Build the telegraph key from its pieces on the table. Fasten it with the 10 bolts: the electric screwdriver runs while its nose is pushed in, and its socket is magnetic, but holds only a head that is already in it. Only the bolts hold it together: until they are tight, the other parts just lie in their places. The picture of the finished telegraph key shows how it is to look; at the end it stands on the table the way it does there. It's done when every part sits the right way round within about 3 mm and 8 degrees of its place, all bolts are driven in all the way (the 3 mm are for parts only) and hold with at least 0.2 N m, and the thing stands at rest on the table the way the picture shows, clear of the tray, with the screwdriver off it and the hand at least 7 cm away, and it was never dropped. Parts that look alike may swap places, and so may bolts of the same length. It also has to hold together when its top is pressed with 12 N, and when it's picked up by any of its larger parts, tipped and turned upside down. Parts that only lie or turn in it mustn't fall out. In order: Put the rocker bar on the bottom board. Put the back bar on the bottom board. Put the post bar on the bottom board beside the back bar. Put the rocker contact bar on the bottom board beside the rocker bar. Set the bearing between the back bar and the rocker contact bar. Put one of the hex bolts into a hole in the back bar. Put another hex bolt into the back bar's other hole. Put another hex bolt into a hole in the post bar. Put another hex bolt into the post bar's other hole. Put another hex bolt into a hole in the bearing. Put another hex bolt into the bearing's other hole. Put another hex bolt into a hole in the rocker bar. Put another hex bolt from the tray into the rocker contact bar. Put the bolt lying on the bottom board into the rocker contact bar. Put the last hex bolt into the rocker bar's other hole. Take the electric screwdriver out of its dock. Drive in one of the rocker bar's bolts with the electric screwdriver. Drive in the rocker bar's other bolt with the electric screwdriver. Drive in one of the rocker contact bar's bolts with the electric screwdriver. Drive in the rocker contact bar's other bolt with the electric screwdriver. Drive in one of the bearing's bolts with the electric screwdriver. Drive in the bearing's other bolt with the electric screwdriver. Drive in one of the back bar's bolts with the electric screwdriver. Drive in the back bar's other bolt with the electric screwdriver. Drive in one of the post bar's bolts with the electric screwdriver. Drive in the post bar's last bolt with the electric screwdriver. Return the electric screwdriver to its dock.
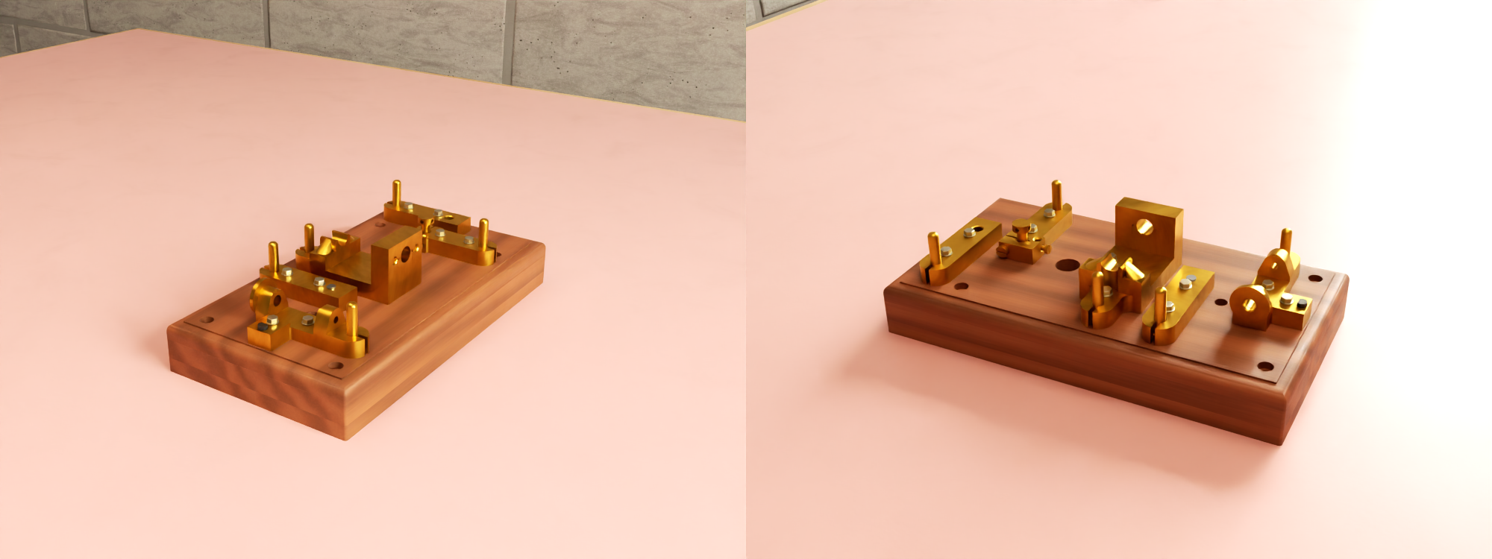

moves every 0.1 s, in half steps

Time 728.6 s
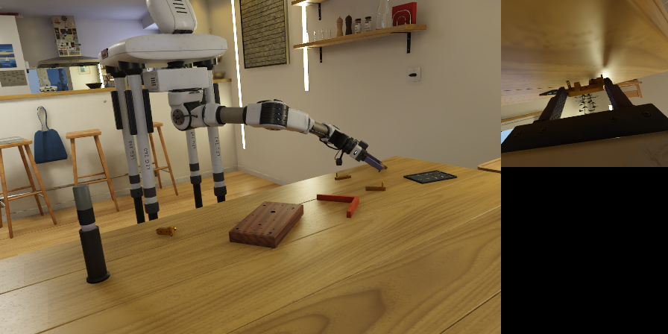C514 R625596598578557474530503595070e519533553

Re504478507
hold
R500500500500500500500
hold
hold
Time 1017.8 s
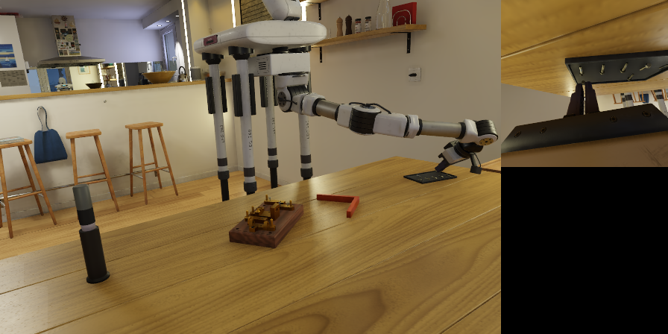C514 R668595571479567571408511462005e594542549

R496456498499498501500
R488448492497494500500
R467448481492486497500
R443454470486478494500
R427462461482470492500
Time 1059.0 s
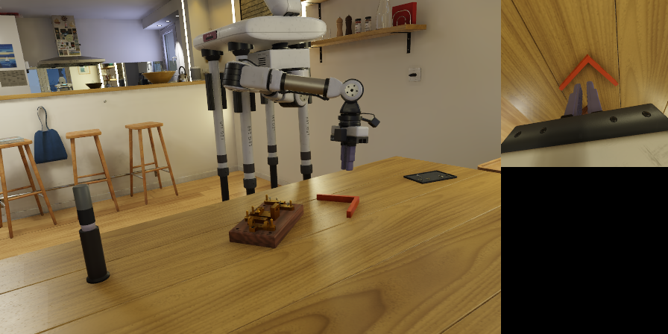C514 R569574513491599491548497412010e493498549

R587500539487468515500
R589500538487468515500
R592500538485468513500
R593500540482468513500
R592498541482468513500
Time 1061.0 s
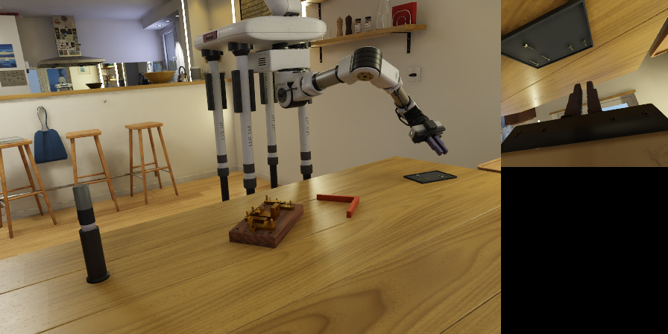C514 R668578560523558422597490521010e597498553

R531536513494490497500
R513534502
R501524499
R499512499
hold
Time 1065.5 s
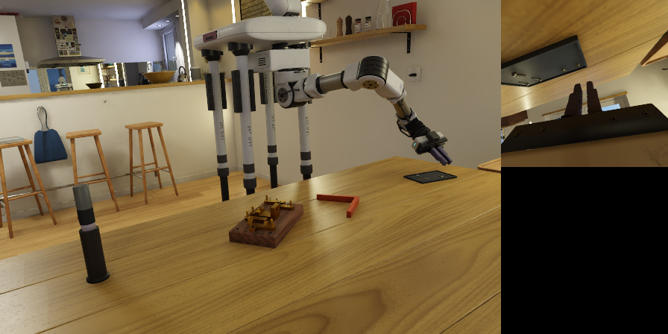C514 R672589561527556422596490526010e602505555

R501538499
R500524500
R500516500
R500512500
R500508500
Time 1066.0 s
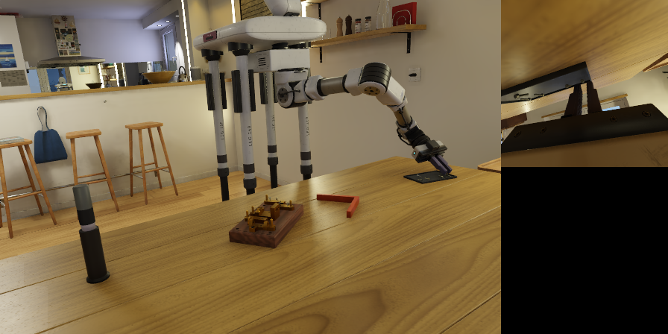C514 R672596561528556422596490527010e604510555

hold
R500502500
R500502500500500500497
hold
hold
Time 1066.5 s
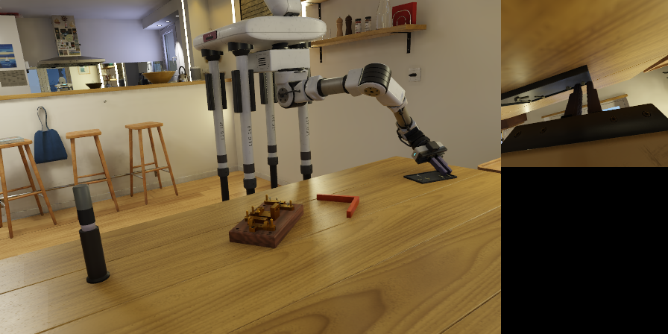C514 R672597561528556422596490527010e604510555

hold
hold
R500500500500500500497
hold
hold
R500500500500500500507
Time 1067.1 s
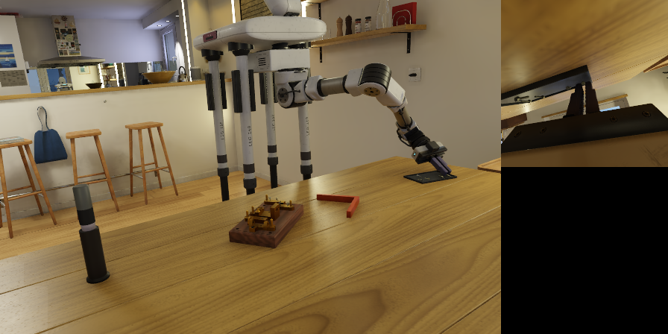C514 R672597561528556422596490527006e604510555

hold
hold
hold
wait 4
Re511478515
hold
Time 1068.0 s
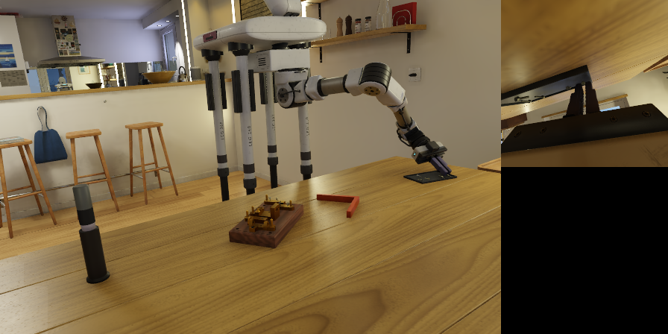C514 R672597561528556422596489527006e605508556

hold
R500500500500500500500
hold
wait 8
R499494499
R499484499
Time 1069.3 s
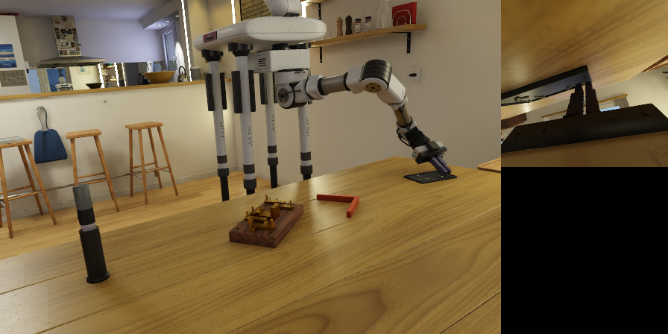C514 R672597561528556422596489527006e605507557

R499470499
R499456499
R489446494501506501500
R470442484507520502500
R449446474513534502500
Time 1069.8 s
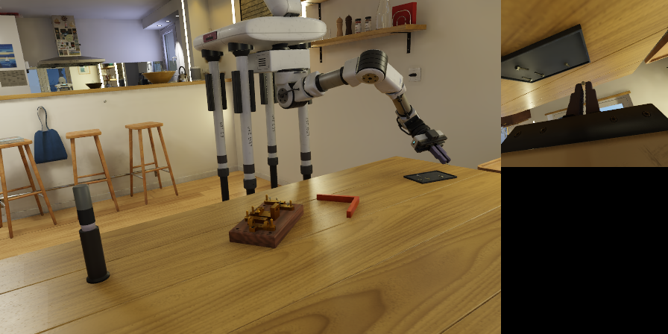C514 R669584559523558422597489520006e600498555

R431458466518546502500
R418468458521556502500
R410476455523560501500
R407482455523560498500
R406484453523560495500
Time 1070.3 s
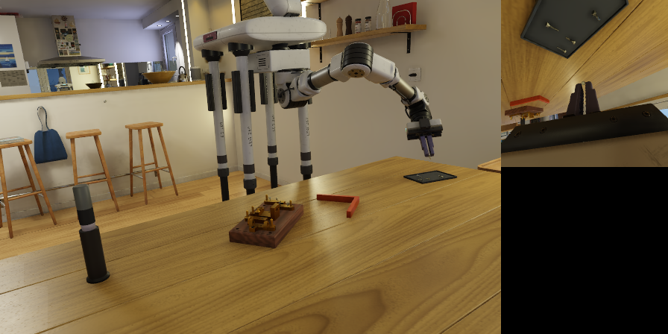C514 R649576550489571431596490475006e585494546

R407486452522562491500
R409492453520562490500
R412496453519560488500
R412498453518560484500
R412498453516560482500e391510475
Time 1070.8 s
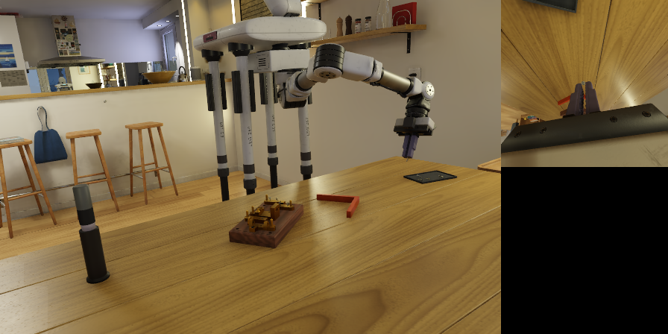C514 R625573537465585460566492426006e560493537

R411498456514558482500
R414500459511558482500
R411500462508558479500
R410498460505558479500
R410498460502558479500
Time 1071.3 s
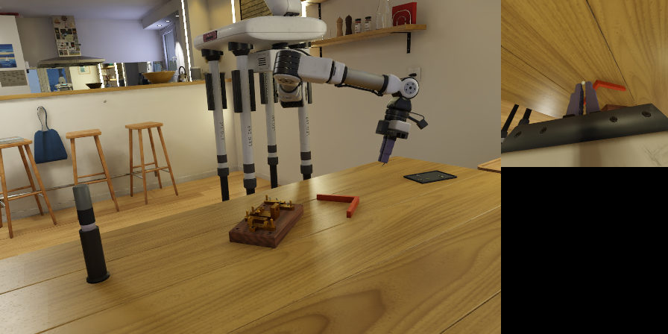C514 R598573524470595491510494401006e528495536

R411498459501556477500
R411498456500556479500
R411498456497558479500
R410498458492558480500
R408500459490558480500
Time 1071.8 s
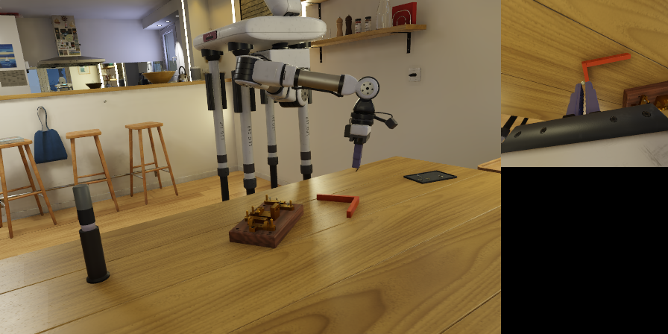C514 R576572514486599501460495408006e498496546

R410504460488558481500
R410504458487560482500
R409502456484560482500e428514563
R407502455481560485500
R407502455481560488500
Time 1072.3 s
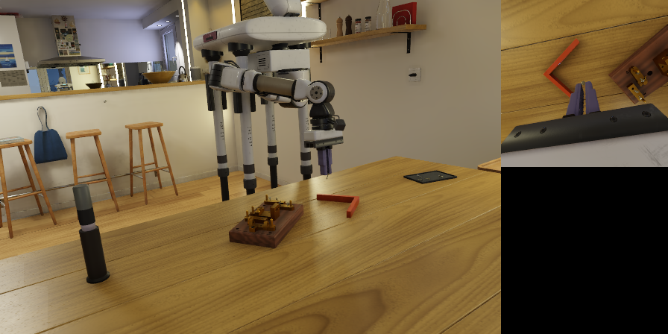C514 R551573502502600491417497445006e477499563

R407504455481560491500
R407504455478560493500
R409506456476560495500
R408508459476560497500
R413510461477558502500
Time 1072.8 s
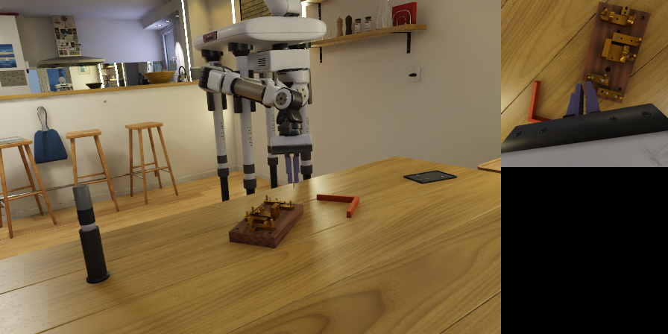C514 R523575489497595468400498505006e468499575

R421512464479554503500
R436516469481546503500
R453522475487534504500
R471524483493522504500
R490524492
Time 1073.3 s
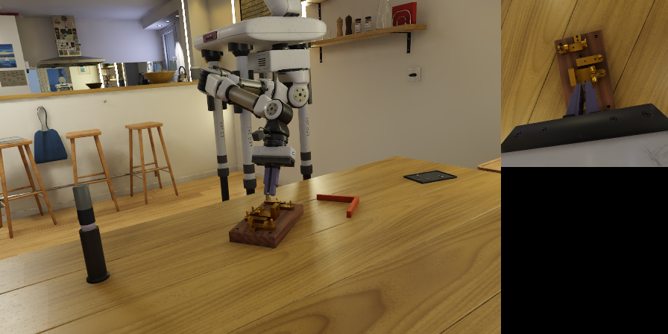C514 R508580482481589459409499542006e467502575

R502518496499502501500
R501510499
hold
hold
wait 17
R501502499
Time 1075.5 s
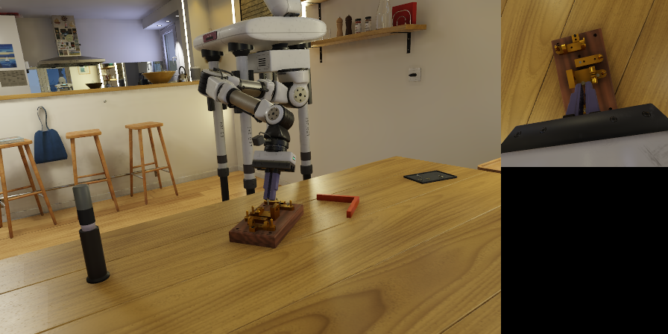C514 R508582481480589459409499542006e468503574

R504506499500500497500
R503508500
R500508500
R500510500
R500510500
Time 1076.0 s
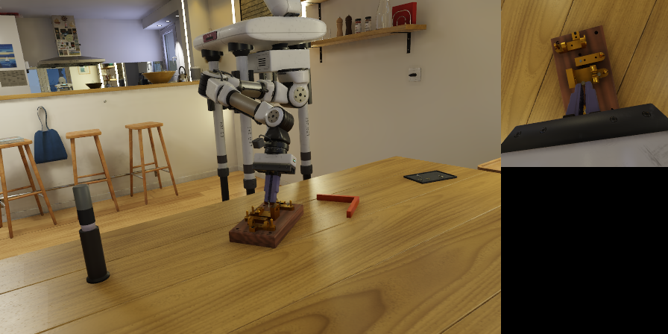C514 R508584481481589459409500542006e468505574

R500508500
R500508500
R500506500
R500506500
hold
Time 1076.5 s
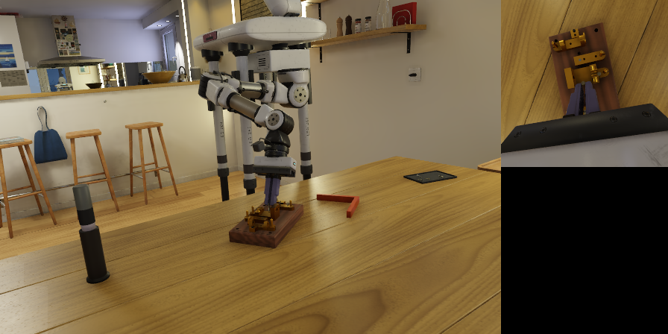C514 R508586481481589459409500542006e468506574

R500504500
R500504500
R500504500
R500504500
R500504500
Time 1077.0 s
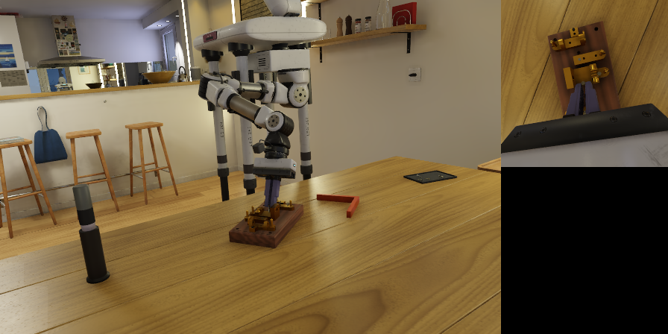C514 R508587481481589459409500542006e468507574

R500504500
R500506500
R500508500
R500508500
hold
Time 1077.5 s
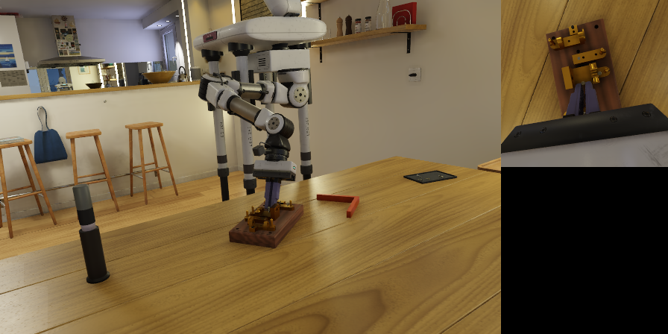C514 R508589481481589459409500542006e468508573

hold
hold
hold
Re491540505
hold
hold
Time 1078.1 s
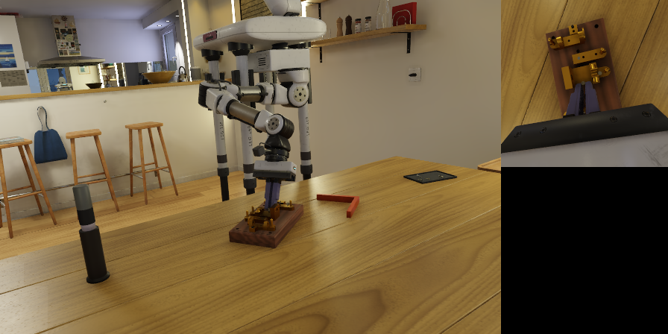C514 R508589481481589459409500543006e466513574

hold
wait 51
R500500500500500500514
R500500500500500500504
R500494500
R500482500
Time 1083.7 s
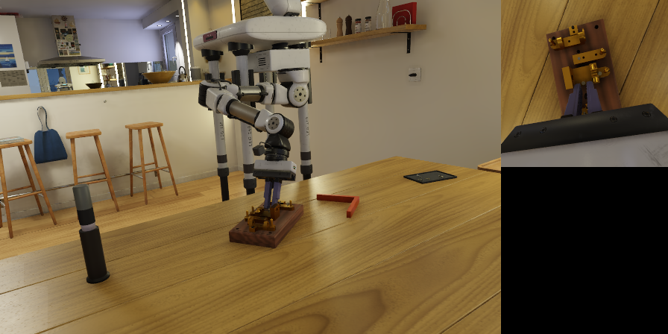C514 R508588481481589459409500542010e466512574

R500466500
R500454500
R515454508506498497500
R544464522514494495500
R571476533522488494500
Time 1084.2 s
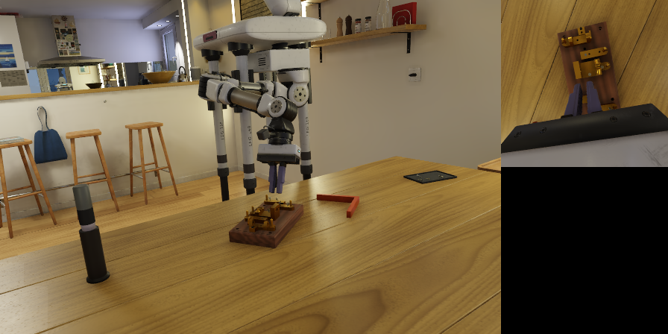C514 R514578484484592465408499539010e467506574

R586482541523486493500
R590488548526486493500
R590492551529486493500
R590496551529486493500
R592498551527486494500
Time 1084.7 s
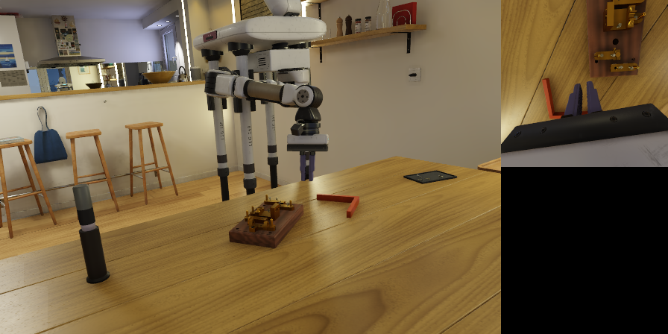C514 R536575496493599484404498528010e474504565

R593498548529486496500
R590500545529486496500
R588502547529486496500
R592500551529486496500
R595500548528486498500
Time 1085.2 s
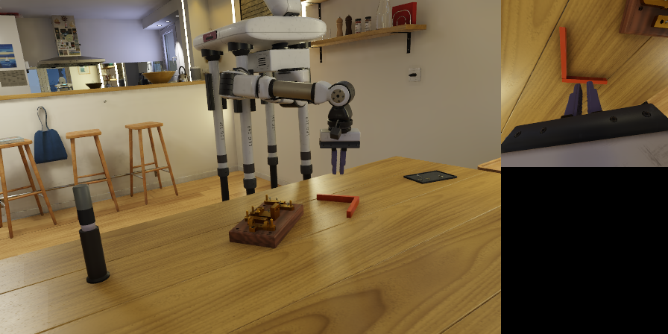C514 R564575511497599513401496512010e487506552

R596500546528486498500
R594502547530486500500
R592502551528486501500
R591502552528488501500e581530458
R592504551528488501500
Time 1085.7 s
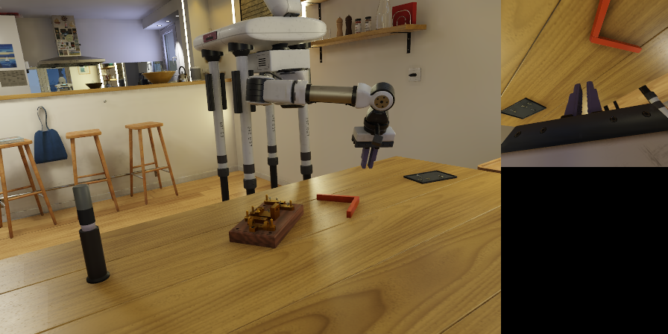C514 R589575524493592538400493498010e508511538

R593504548527488503500
R593500548527486503500
R591500550528486504500
R590498554527488505500
R590500554527488505500
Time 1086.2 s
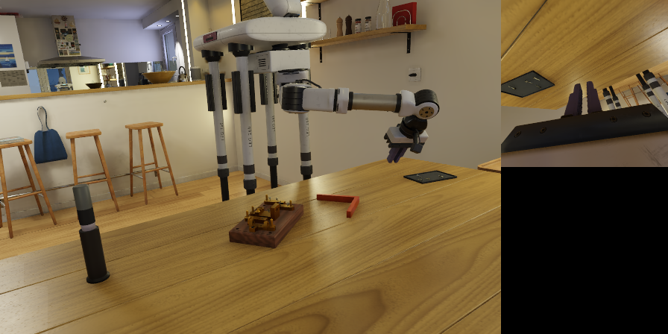C514 R612575536484581557402492485010e536519531

R590500554528488507500e610520500
R588504552527488508500e617512507
R587508548525488507500
R584512545524490508500
R579516539522490510500e616518535
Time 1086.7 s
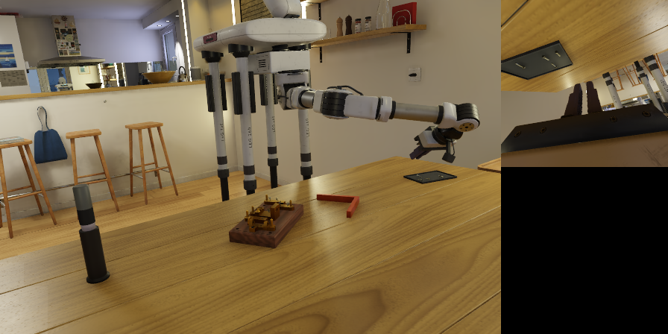C514 R638577551470561574405489470010e567526534

R559524530517492506500
R533534516
R511540506503500500500
R501534501
R499520499
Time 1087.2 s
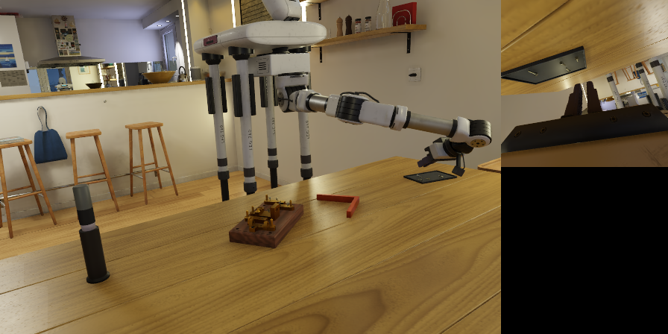C514 R644586554467556576406489467010e581531540

R499508499
hold
R500500500
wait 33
R500502500
R500520500
